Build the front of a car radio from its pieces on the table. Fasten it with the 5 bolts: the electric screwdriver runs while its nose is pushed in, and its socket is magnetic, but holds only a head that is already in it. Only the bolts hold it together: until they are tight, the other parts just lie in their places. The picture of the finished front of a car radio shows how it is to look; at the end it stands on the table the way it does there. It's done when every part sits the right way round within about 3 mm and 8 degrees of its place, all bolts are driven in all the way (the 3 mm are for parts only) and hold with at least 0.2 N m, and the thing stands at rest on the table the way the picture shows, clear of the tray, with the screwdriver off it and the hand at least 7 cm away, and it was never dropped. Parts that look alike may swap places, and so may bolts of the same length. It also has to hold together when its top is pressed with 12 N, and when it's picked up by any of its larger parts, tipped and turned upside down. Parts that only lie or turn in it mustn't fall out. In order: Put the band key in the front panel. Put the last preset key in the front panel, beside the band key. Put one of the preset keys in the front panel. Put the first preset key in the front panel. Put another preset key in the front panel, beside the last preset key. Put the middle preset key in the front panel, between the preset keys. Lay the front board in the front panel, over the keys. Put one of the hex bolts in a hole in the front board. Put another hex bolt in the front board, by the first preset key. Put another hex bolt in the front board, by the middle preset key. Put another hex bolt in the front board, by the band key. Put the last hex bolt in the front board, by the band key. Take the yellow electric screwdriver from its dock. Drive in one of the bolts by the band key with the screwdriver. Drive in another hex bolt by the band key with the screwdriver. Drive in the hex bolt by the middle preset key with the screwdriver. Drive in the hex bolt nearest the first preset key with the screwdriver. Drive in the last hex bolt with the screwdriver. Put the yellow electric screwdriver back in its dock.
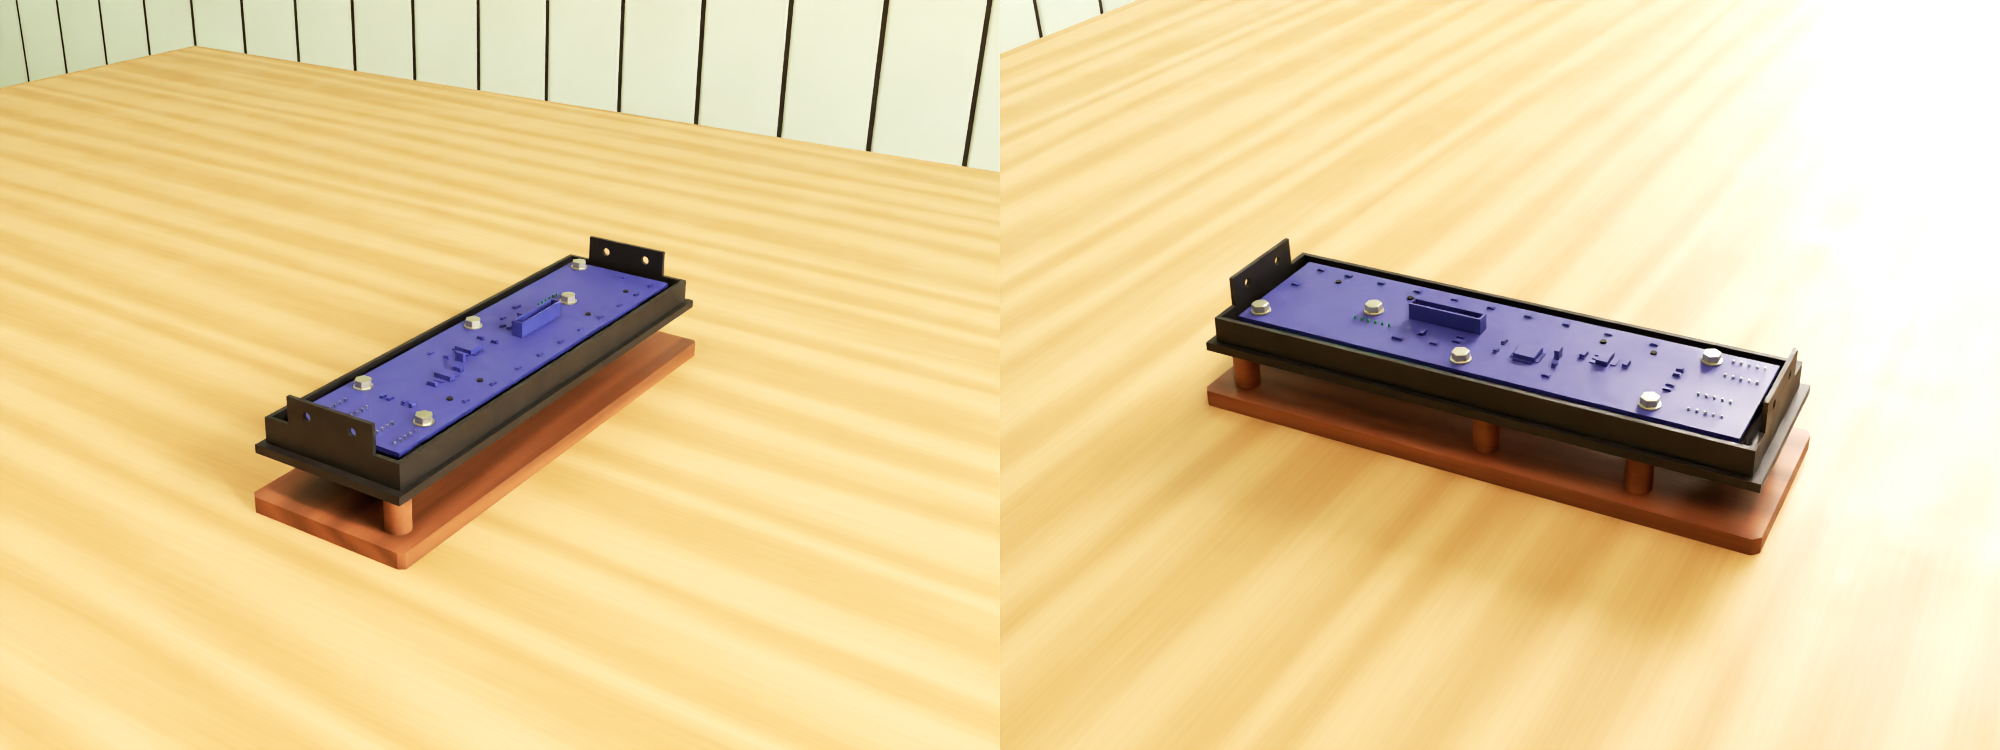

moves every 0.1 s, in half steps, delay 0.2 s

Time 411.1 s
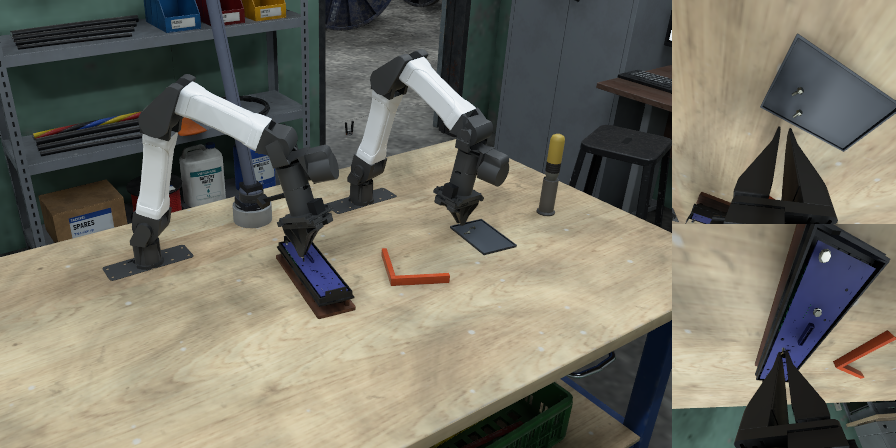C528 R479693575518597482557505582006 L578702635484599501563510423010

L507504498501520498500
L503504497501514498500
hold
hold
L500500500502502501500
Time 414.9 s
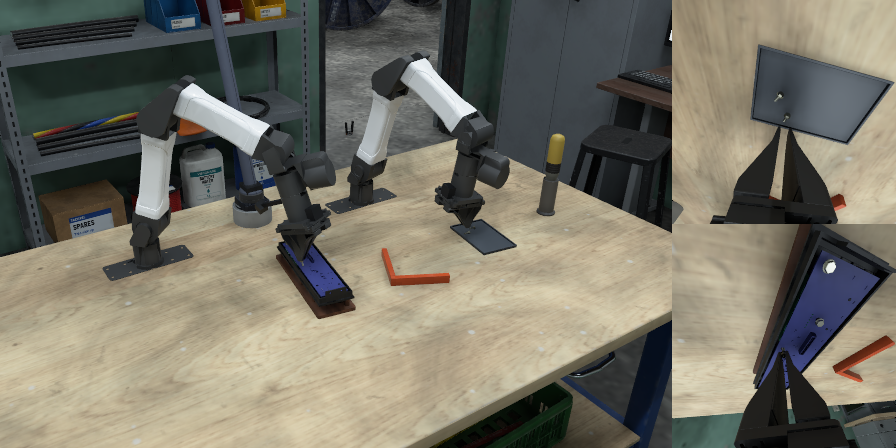C528 R478696576520597485556501583006 L580702634487599504545510411010

R495504507503500503500
R501508503505500508500
R507512498508500512500
R506512496508500512500
R502508494510500508500
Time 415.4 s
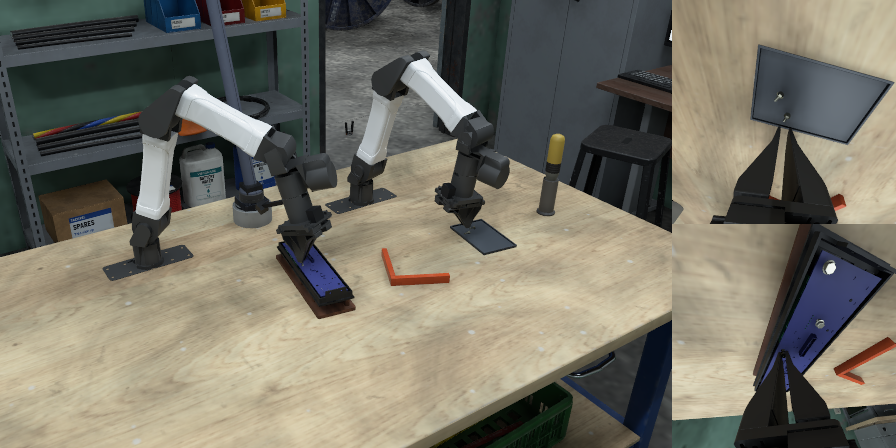C528 R478697576516598487556502583006 L580702633487599504545510411010

R497508492509500510500
R492508493508502512500
R494508498508502514500
R499506504508500514500
R501506509509500516500
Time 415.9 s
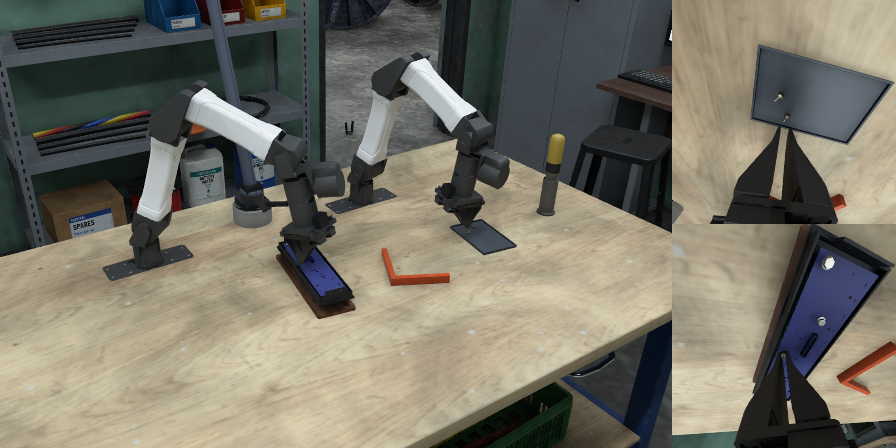C528 R479697575509599495556499583006 L580702633487599504545510411010

R501506509510502514500
R500508506509502510500
R496508505508502507500
R495508507
R494508504507500505500
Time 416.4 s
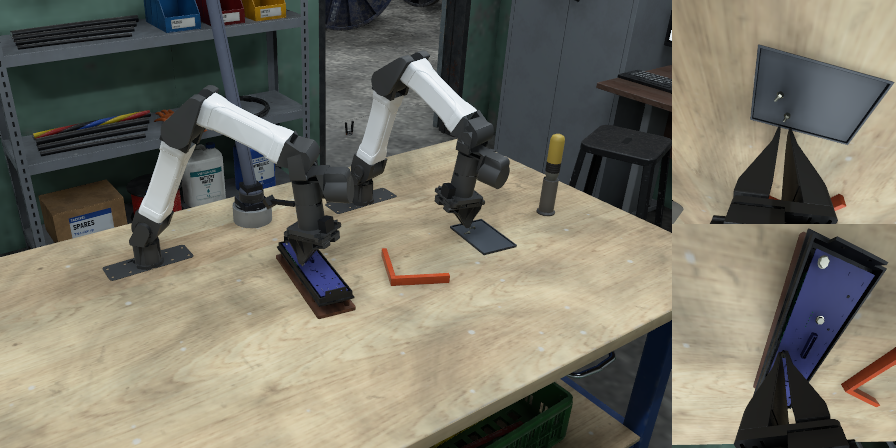C528 R479696576501600498557501582006 L580702634487599504545510411010

R497506503
R501504503
hold
hold
hold
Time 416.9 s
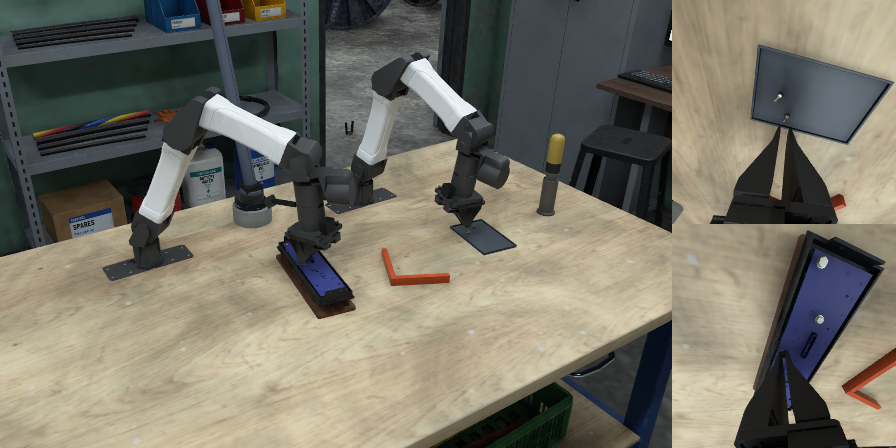C528 R479696576499600500556500583006 L580702633487599504545510411010

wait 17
R501504503502500501514
R499504502502500501505
R500500500
R501494503503500499500
R500482500
R502470501
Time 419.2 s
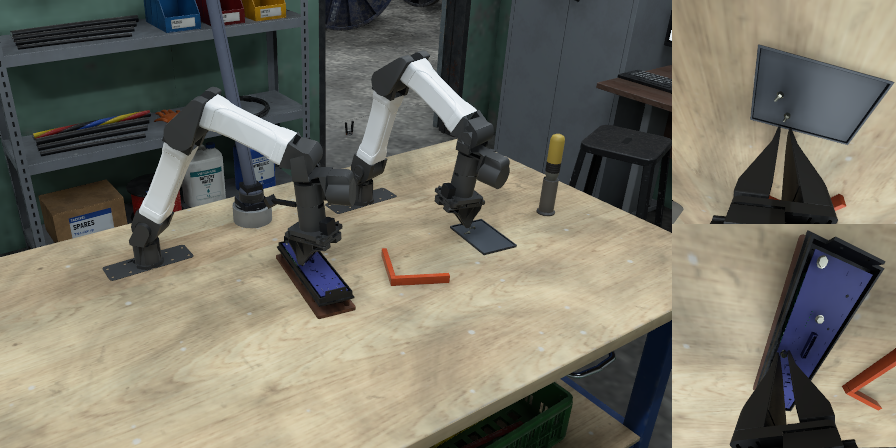C528 R479696576499600500556500583011 L580702633487599504545510411010

R503462497
R501462496
R498474499
hold
R500492500
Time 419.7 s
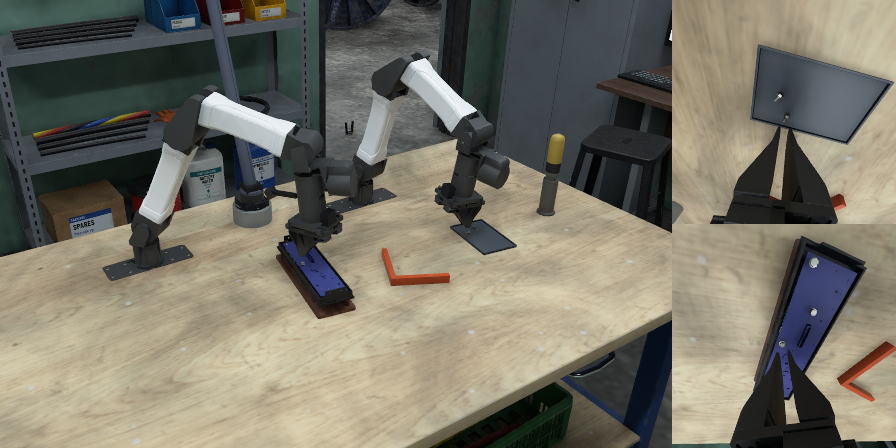C528 R479689575499600501557500582011 L580702633487599504545510411010

hold
hold
hold
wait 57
L502502501500500500505
L502504501501500498500
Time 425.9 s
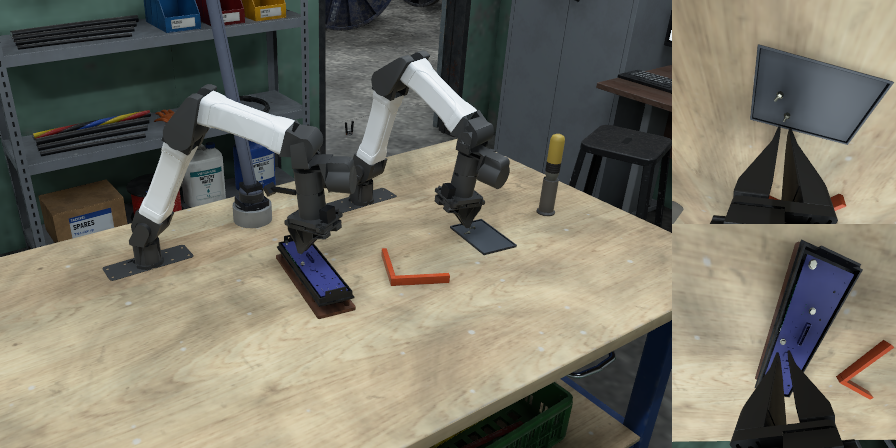C528 R479688575499600501557500582011 L580702633487599504544510411010

L502508501500500496500
L505514504498498493500
L505516504499496491500
L507514505498494489500
L507514503498494489500
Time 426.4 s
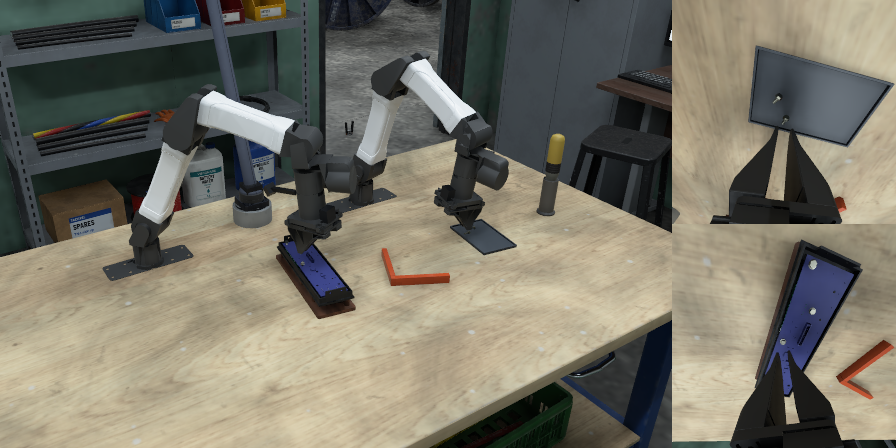C528 R479688575499600501557500582011 L581704634489599503545508411015

L507514503498496489500
L506514502497496490500
L504510501498498493500
L502506501500498496500
hold
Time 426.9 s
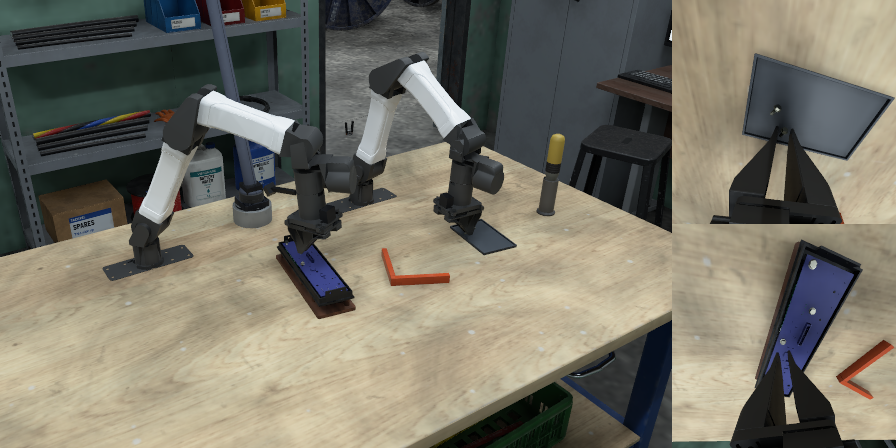C528 R479688575499600501557500582011 L583708634498600501549502413015

hold
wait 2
L502504501499500497500
hold
L501504498
hold
